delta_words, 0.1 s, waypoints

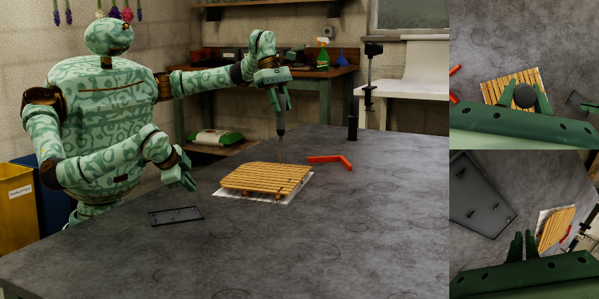R -114 471 1346, 41 76 50, 1 -55 84, 8. L 163 286 1499, 25 91 -34, -80 -1 -61, 34. Base. Camera 1314, -1 26 96, 100 4 0

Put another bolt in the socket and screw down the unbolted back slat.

R left 10 down 11 near 7 tipnear 15 ccw 18 tipright 5 open 1 L right 27 down 20 away 16 tipaway 0 close 10 B500500500
